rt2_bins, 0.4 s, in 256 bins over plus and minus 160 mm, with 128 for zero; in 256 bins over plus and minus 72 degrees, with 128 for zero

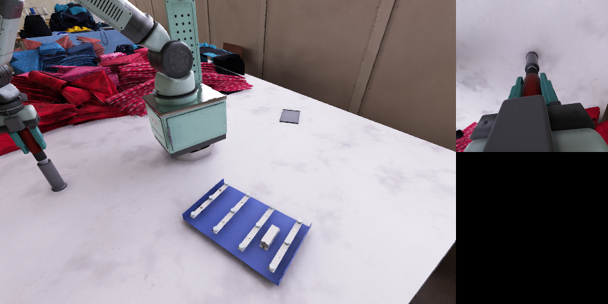R -61 -498 176, 0 0 -100, -5 -100 0, 35. Camera 772 -308 553, -69 44 -58, 56 83 -3

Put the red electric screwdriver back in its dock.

0 128 128 125 128 128 128 189
